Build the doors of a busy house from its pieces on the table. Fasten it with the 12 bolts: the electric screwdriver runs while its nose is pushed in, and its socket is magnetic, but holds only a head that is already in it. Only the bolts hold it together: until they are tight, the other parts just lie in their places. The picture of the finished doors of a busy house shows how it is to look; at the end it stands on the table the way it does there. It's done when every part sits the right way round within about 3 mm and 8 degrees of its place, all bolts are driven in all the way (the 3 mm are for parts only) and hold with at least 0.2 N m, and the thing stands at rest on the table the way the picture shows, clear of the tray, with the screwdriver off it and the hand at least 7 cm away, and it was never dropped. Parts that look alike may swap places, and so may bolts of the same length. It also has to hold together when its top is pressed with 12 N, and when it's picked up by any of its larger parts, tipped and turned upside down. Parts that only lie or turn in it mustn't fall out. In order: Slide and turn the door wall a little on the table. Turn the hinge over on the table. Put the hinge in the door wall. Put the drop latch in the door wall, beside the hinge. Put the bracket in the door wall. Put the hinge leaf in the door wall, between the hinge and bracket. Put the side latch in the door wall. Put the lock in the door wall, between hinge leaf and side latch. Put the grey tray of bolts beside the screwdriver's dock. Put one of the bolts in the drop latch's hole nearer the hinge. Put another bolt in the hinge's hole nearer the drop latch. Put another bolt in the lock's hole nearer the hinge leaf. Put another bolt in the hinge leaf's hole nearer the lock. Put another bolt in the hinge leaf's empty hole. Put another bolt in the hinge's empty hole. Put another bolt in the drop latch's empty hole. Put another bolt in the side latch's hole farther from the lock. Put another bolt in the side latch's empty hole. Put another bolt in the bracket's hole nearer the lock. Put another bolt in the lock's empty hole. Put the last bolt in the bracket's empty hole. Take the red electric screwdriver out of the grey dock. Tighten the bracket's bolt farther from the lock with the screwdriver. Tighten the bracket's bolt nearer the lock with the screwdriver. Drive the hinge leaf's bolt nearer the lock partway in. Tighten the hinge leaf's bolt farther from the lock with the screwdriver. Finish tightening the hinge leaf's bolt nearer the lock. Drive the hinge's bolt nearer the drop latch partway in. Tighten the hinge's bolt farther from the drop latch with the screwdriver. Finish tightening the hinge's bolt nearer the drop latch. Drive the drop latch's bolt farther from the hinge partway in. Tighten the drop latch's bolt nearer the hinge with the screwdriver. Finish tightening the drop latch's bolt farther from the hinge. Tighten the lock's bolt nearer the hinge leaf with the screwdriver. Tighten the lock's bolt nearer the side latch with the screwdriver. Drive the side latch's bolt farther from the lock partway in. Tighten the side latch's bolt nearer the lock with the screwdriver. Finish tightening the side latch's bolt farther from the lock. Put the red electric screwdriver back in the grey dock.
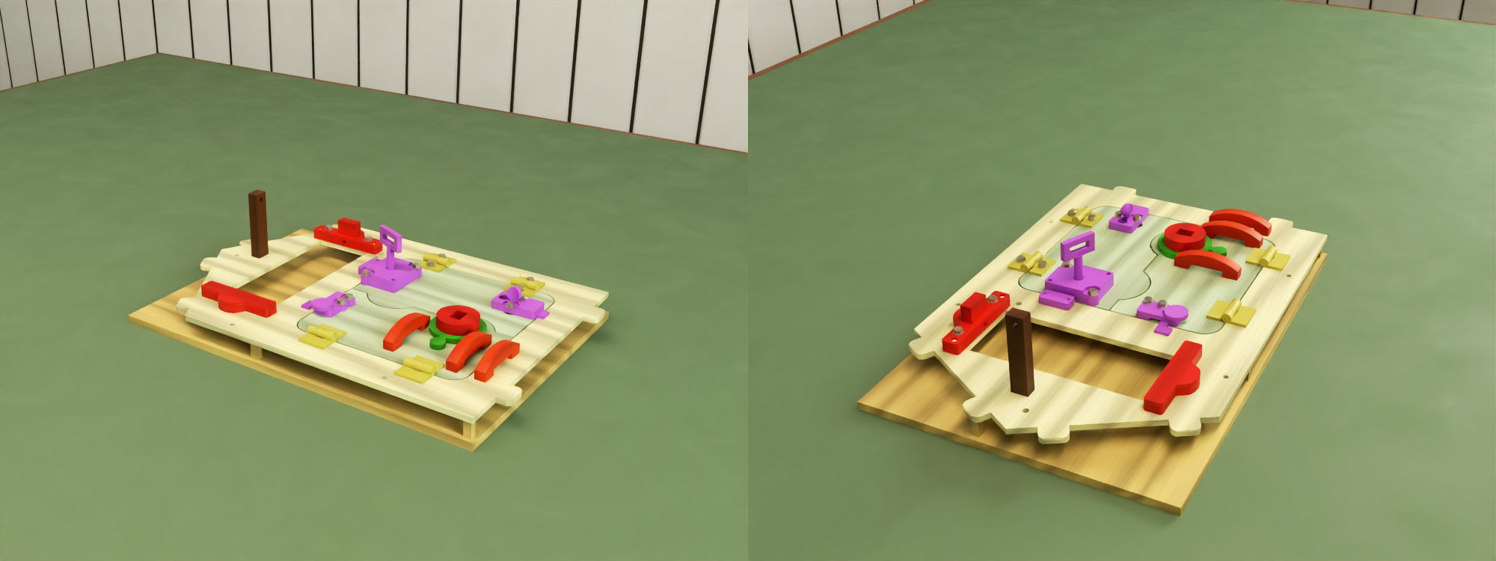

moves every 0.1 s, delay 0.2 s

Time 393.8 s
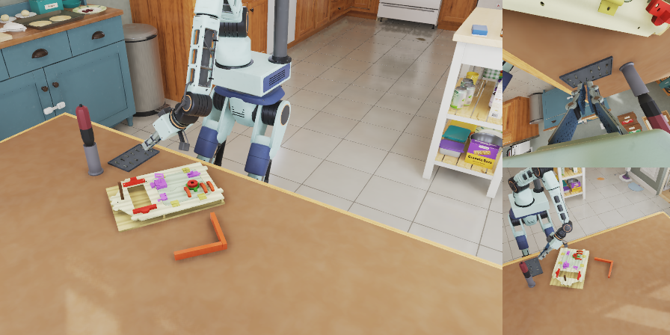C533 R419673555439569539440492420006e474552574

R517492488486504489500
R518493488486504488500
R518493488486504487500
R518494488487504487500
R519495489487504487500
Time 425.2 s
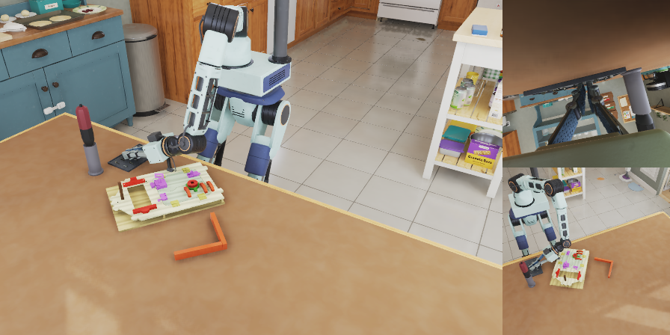C533 R399686562419538544453501412007e479580561

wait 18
R500497501
R501491501
R504483498499500497500
R509479494497500493500
R514479491495500489500
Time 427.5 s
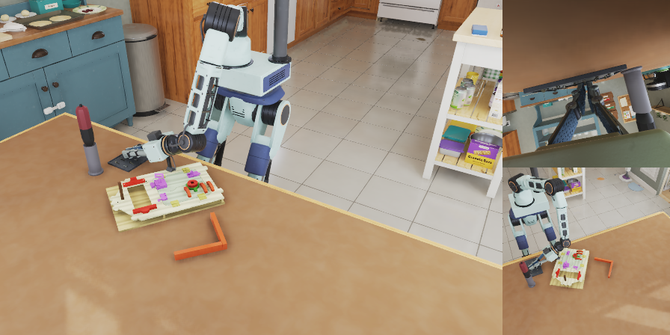C533 R399685562419539544453501412007e479578562

R518480488494500485500
R521484488493500483500
R521488488493499484500
R522490488493499484500
R522491489493500483500
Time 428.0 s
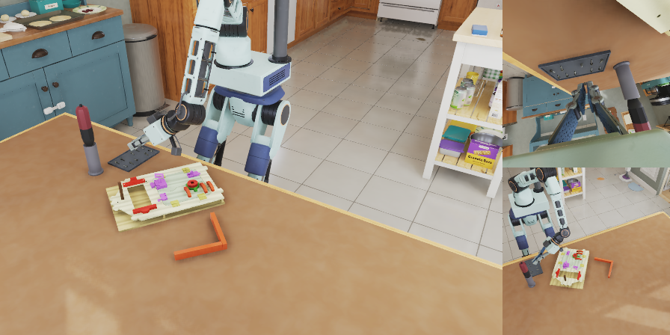C533 R407674557430560538454503411007e475556571

R520492488493500483500
R520493488493499483500
R520494487492499483500
R520495488492499484500
R520496488493499484500
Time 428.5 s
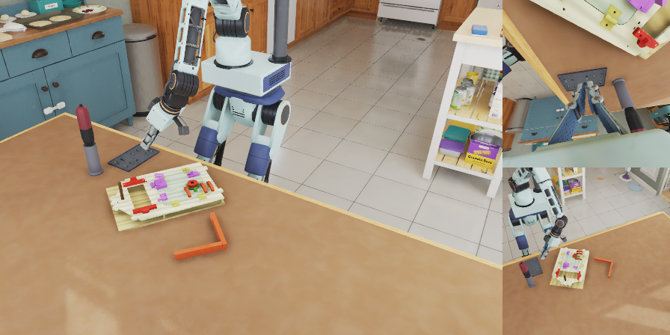C533 R420668550454585526458505410007e465539586

R521497488492499483500
R521498488492499483500
R520499489492499483500
R520501488492499483500
R519502488492499483500
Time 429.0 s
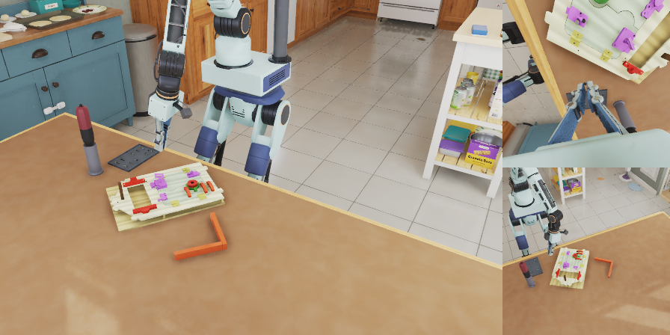C533 R432666544482598512461504408007e454534596

R519504488492498484500
R518506489492498485500
R516508491493499487500
R512509493494500489500
R509510495496500492500
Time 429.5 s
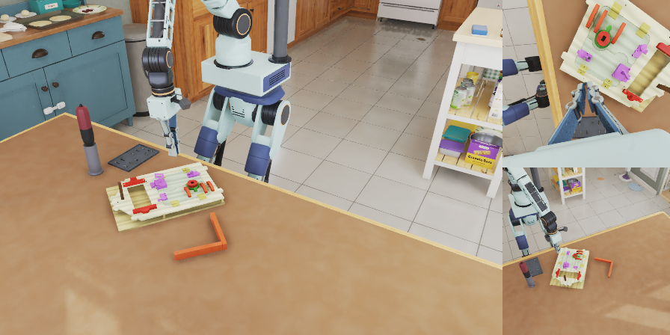C533 R442668537511599497465501406007e441537601

R507511497497500494500
R504511499
R502510500
R501506500
hold
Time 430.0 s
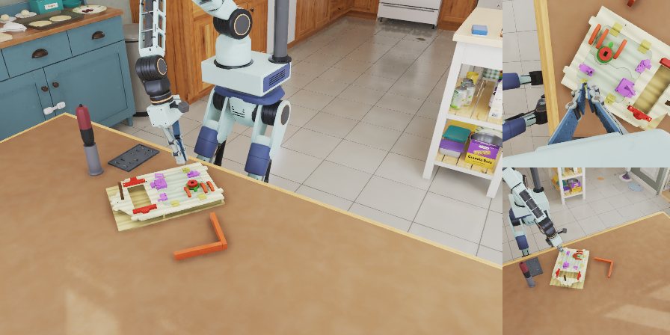C533 R445673535522597492465500406007e434542601

hold
hold
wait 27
R501502500
R501505500
R501506499499499500500
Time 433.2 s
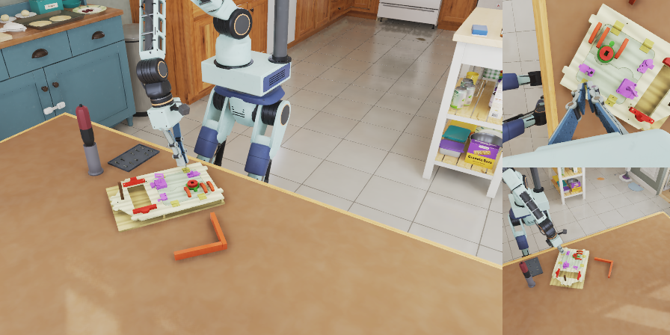C533 R446674535522597492465500406007e434542601

R500504499
R500503500499500501500
hold
R500501500
hold
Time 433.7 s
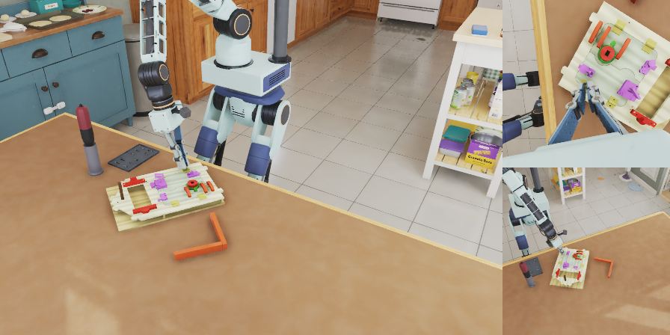C533 R446677535521597490465498406007e434543600

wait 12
R500500500500501499500
hold
R499500501
hold
R500500500
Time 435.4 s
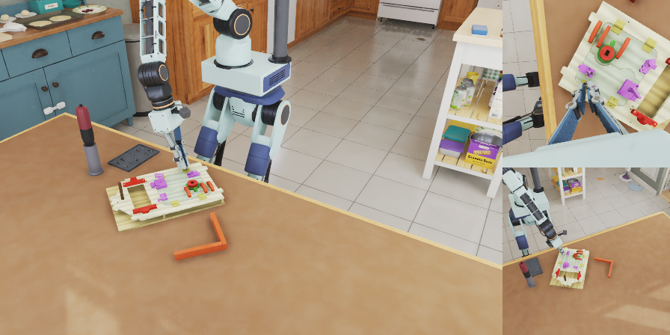C533 R446677535522597490464499407007e434543600

hold
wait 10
R500500500501500500500
R500500499
hold
hold
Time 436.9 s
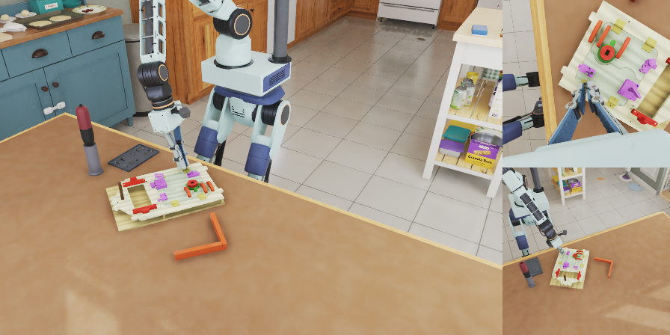C533 R446677535522597491465499407007e434544600

hold
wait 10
R500502500
R500504500
R500504500
hold
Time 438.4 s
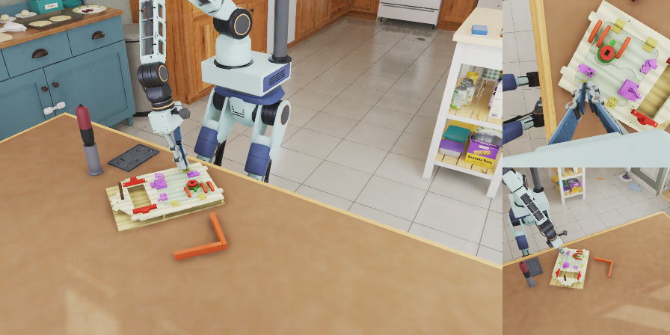C533 R446677535522597491465499407007e434544600

hold
hold
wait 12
R500501500
hold
hold
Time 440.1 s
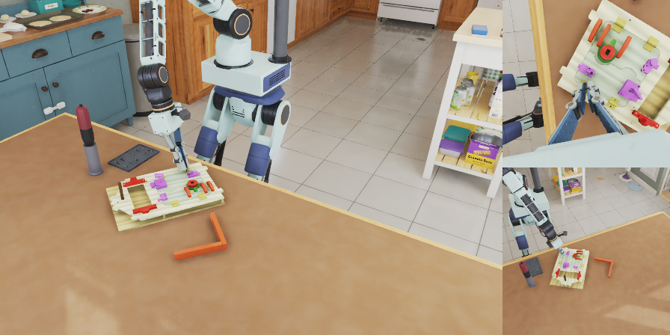C533 R446678535522597491465499407007e433545599

hold
hold
hold
hold
hold
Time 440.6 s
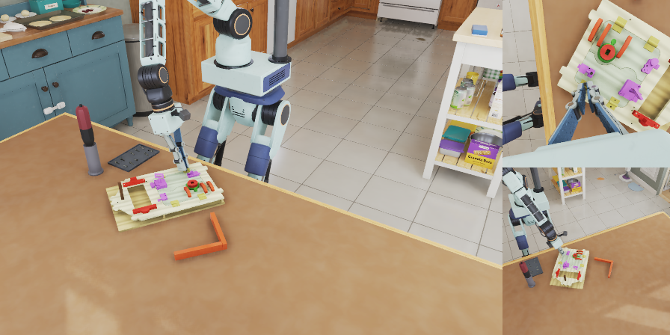C533 R446678535522597491465499407007e433545599

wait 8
R500500500500500500503
hold
hold
R500497500
R500494500
R500492501
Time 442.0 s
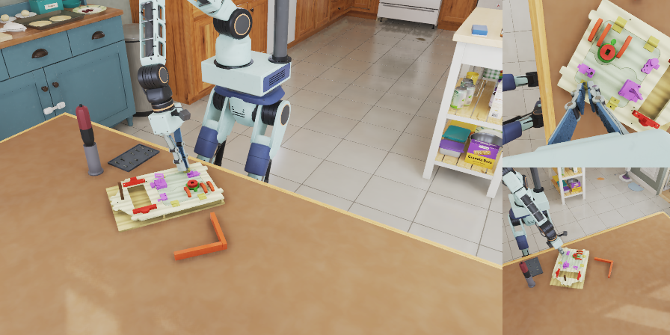C533 R446678535522597491465499407009e433545599

R499491501500500500515
R499492500
R499494500
hold
R500499500
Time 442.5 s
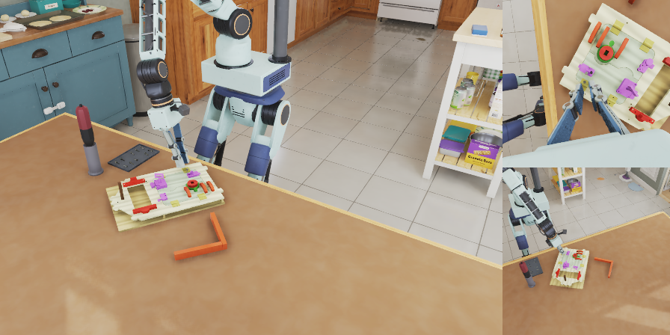C533 R446674536522597491464499407024e434542602

hold
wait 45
R500498500
R500494500
R499489501501500501516
R496484503503501503500
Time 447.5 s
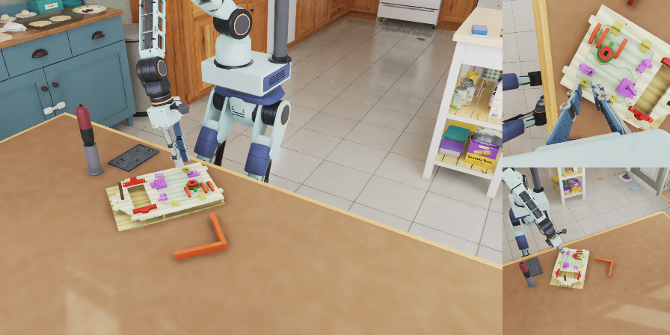C533 R445673535522597491465499407024e434542602

R492482504506502507500
R488485506508502510500
R486490507510503512500
R485493508510503514500
R486495508510503515500
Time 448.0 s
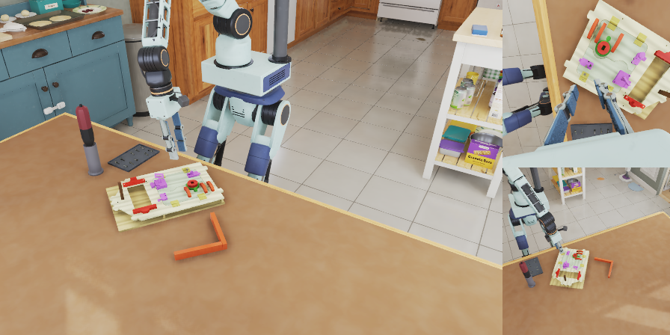C533 R442665537512599498462503407040e442536602

R486497508510503515500
R485499508510503514500
R485500508510504515500
R485501508510503515500
R485502508509503515500
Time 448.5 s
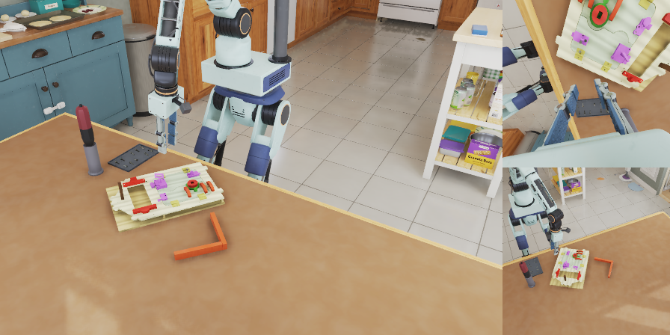C533 R434663542487598517455509411040e455535594

R484504508509503515500
R485505508509503515500
R485506508509503516500
R485506508508502516500
R485507508508502515500
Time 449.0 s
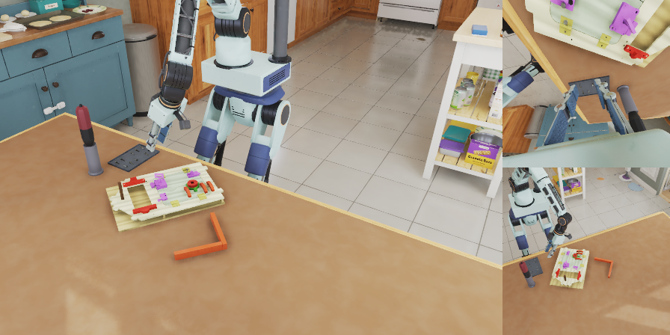C533 R426665546462586534447510416040e464542583

R485508509508502515500
R484510509508502516500
R485511508507501515500
R487512507506501513500
R489512506505501511500
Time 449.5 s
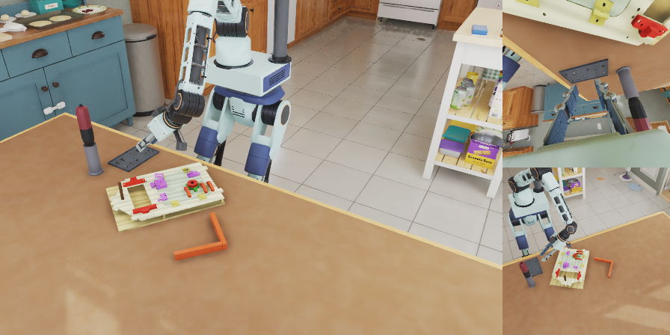C533 R417669550442565548441506420040e471556572

R491513506505501509500
R494513503503500506500
R496512502501500504500
R498510501501500502500
R500508500
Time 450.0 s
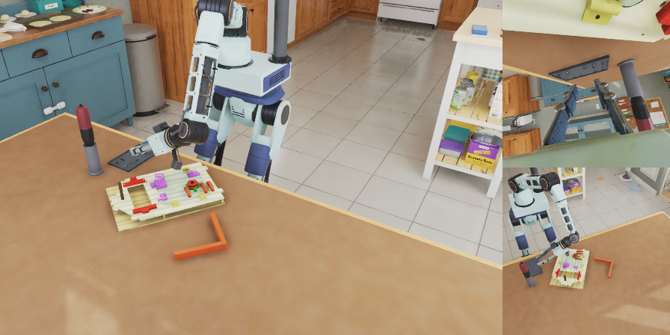C533 R411677553431547555438502421040e475572564

R500504500
hold
R500500501
hold
hold
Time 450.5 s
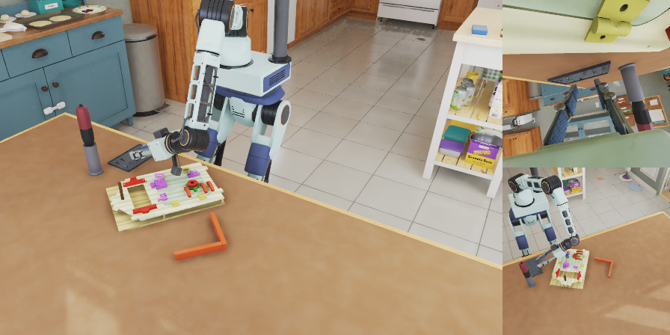C533 R411679554431546555438502421040e475574563

hold
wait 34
R500501500500500500470
R499503500
R498505501
R497505502
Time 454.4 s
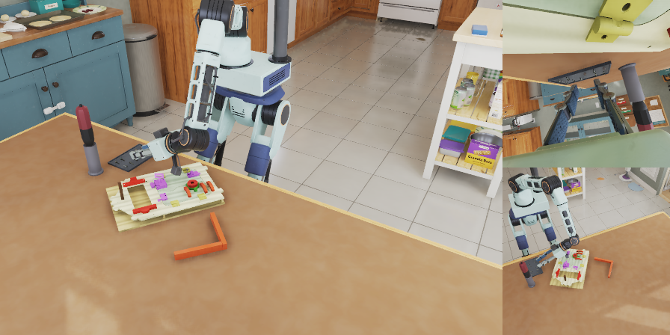C533 R411680554431546555438502421032e475574563

R497504502
R498503501
R498503501500499500500
R497504501
R497504501
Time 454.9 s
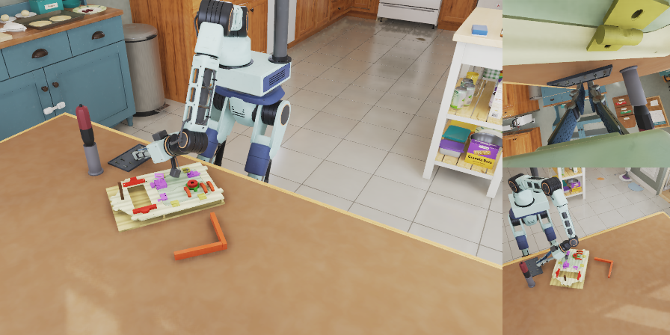C533 R410682555431546555438502421010e475576562

R498504501
R498504501
R498504501
R497503502
R497503502
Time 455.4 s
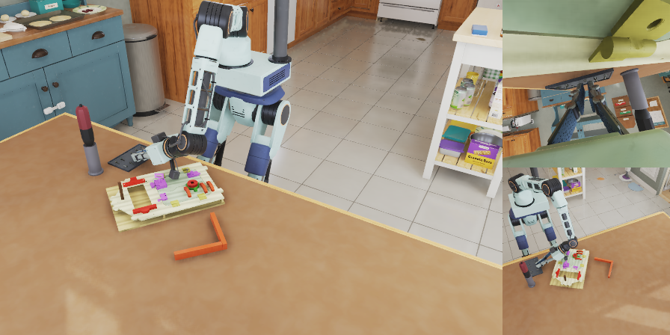C533 R408684555430546555439502421010e474578562

R498503502
hold
hold
hold
hold
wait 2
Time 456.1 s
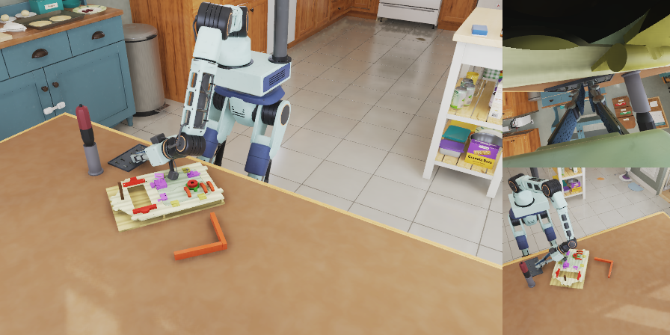C533 R407686556430546555439502421010e474579562

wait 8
R499501499
hold
R499501500
R499501501
R499502501
hold
hold
hold
R499502500500500500497
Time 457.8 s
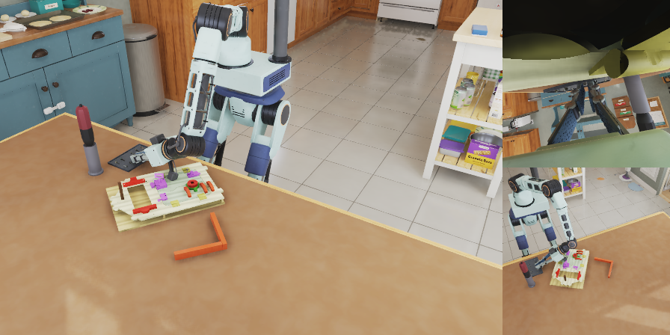C533 R407686556430546555439501421010e474579562

R499501500
R500501501
hold
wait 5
Re504501500
hold
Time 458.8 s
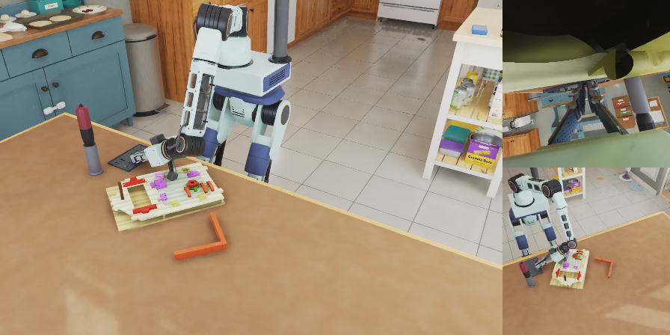C533 R407686556430546555439501421007e474579562

hold
hold
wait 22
R501496500
R501491500499500499500
R503484497495501499500
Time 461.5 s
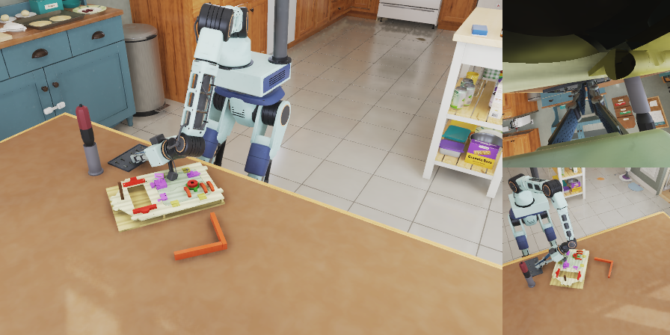C533 R407686556430546555439501421007e475579562

R505481494491502499500
R508481490488503498500
R509483488485505497500
R509485488483505496500
R509488489483505495500
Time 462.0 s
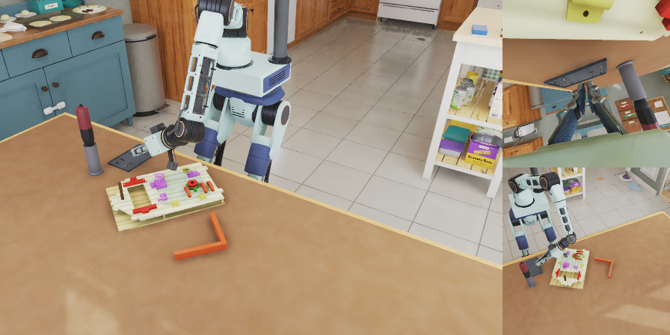C533 R410677553433556549436491423007e475564567

R510490489484506495500
R510491489484507496500
R510492489484507495500
R510493489484507494500
R509493489484507494500
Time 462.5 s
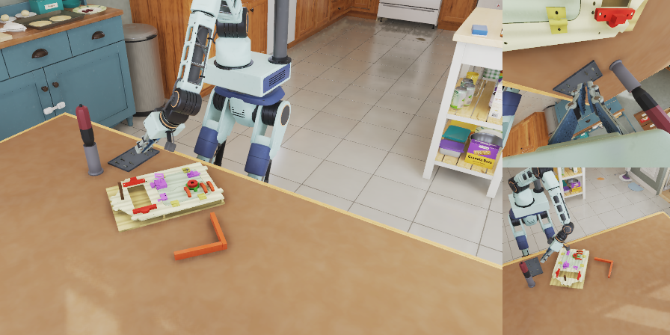C533 R415671546443575535427474437007e473549576

R509494489484507494500
R509495488485507494500
R509495488485508493500
R509496488485508493500
R510497489486508492500
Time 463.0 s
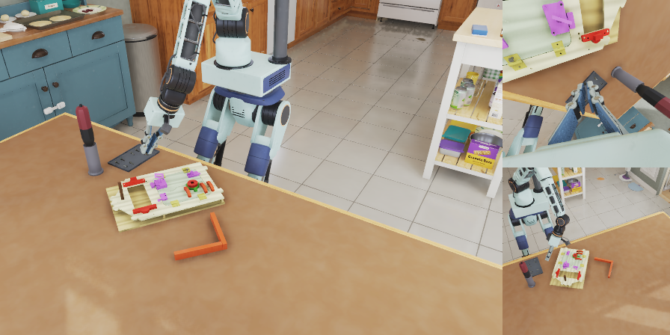C533 R420667540457588517416467457007e470539585

R510498489486508492500
R509498489486508492500
R509499488486508491500
R509500488487509490500
R510501489487509490500
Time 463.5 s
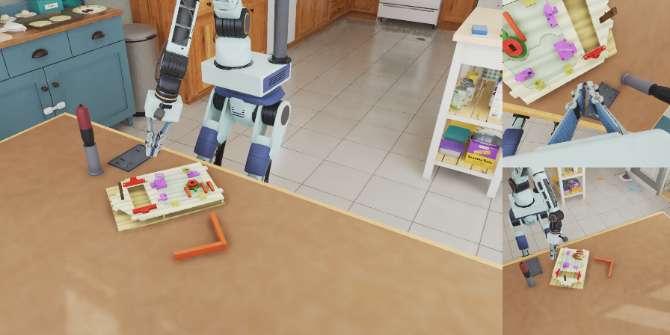C533 R425666535470595500407470477007e467535591

R510502490487508490500
R509504489488508490500
R507505489489508490500
R507506491491507491500
R506507493493505493500
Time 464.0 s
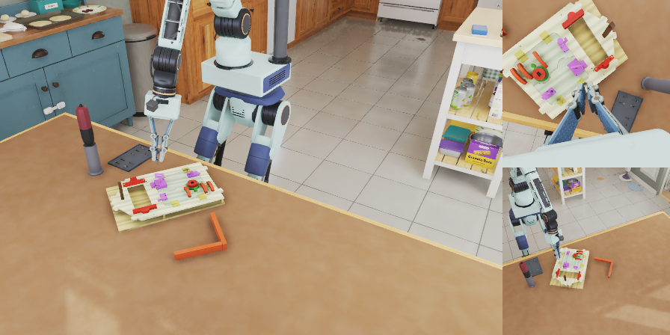C533 R431667528487597478401487501007e457533597

R504510495494504494500
R502511497496503496500
R501510498498501498500
R502509499
R500505500
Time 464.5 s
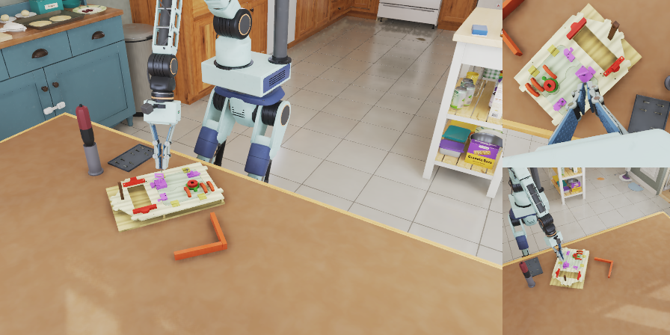C533 R433672525496595468401499510007e450536597

hold
R500500501
hold
hold
hold
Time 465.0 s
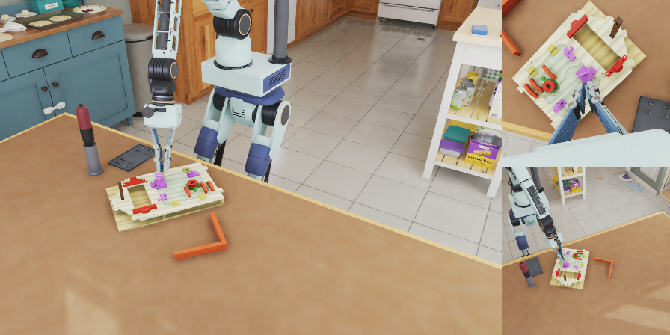C533 R433673525496595468400499510007e449536597

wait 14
R500501500
R500503500
R500506500500500501500
R500506500
R501505499501500501500
R500503500
R500502500
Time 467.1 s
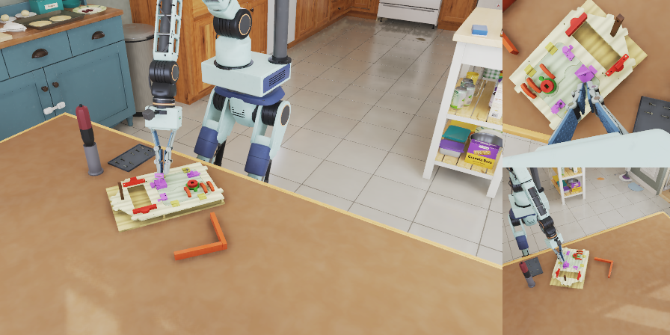C533 R433676525495595468400498510007e450538594

hold
hold
hold
hold
hold
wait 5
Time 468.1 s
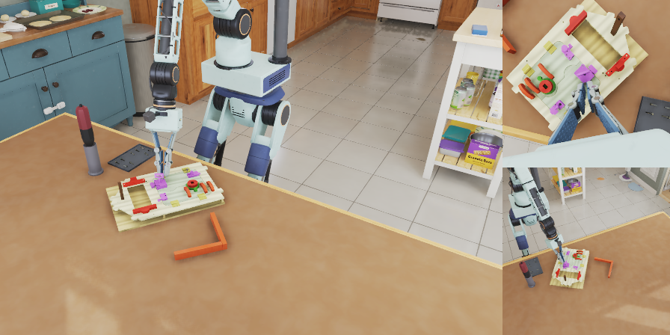C533 R433676525495595469401497510007e451538594

hold
hold
hold
R500500500499500499500
R499499500499500498500
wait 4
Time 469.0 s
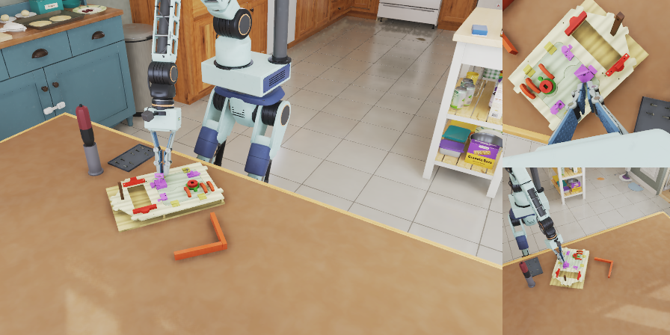C533 R433676525496595468400499510007e448538595

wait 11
R500500500499500499500
hold
hold
hold
hold
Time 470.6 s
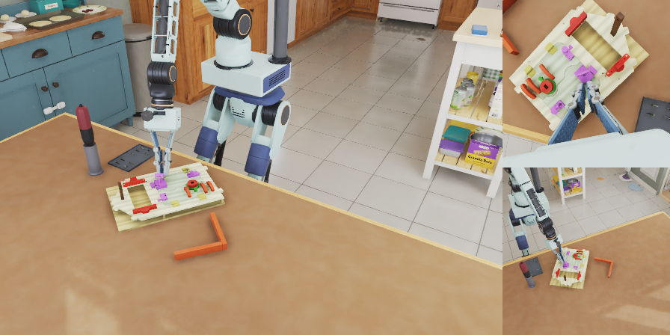C533 R433676525497594467400500510007e447538596

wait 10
R500501500
R500503500
R500504500
hold
hold
hold
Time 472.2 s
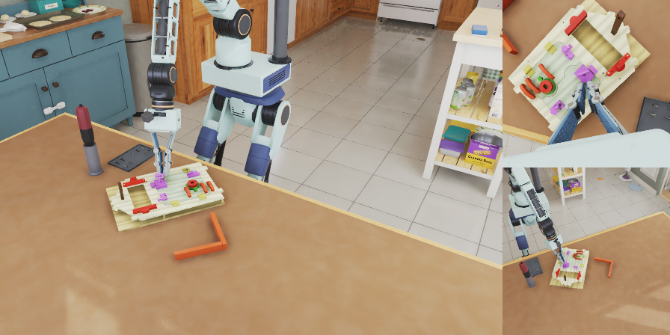C533 R433677525497594467400500510007e447539595

hold
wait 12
R500502500
R500504500e499505502
R500504500
hold
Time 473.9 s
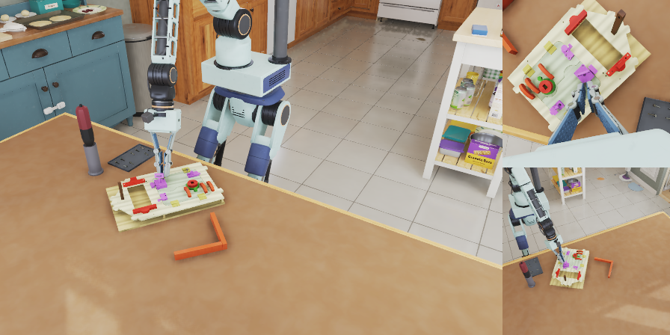C533 R433678525497594467400500510007e447540595

hold
hold
hold
hold
hold
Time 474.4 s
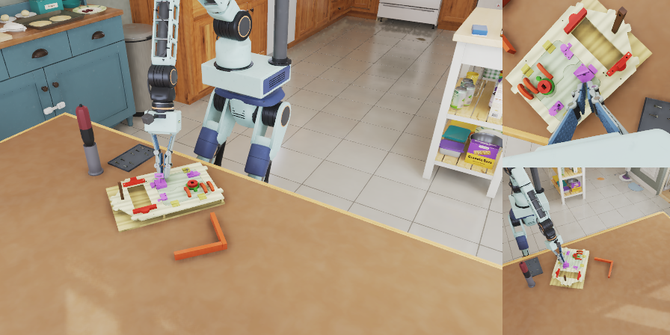C533 R433679525497594467400500510007e447540596

hold
hold
hold
hold
hold
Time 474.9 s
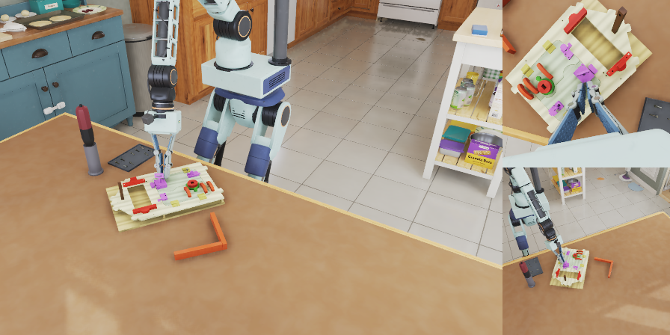C533 R433679525497594467400500510007e447540596

hold
hold
hold
R500500500500500500503
hold
